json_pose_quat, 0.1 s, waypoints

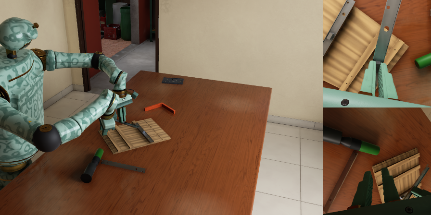R 474 -60 174, -22 40 -89, -45 77 46, 17. L 526 116 134, 6 -12 -99, -62 -78 5, 7. Base. Camera 792 -1332 937, -5 89 -45, 100 6 1
{"right": {"position": [0.474, -0.060, 0.174], "rotation": [0.059, 0.252, -0.939, -0.227], "gripper": 0.017}, "left": {"position": [0.526, 0.116, 0.134], "rotation": [0.045, 0.943, -0.325, 0.048], "gripper": 0.007}, "base": [0.000, 0.000, 0.000]}

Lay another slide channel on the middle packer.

{"right": {"position": [0.472, -0.108, 0.173], "rotation": [0.024, 0.261, -0.961, -0.089]}, "left": {"position": [0.537, 0.120, 0.126], "rotation": [0.007, 0.886, -0.464, 0.009], "gripper": 0.000}}
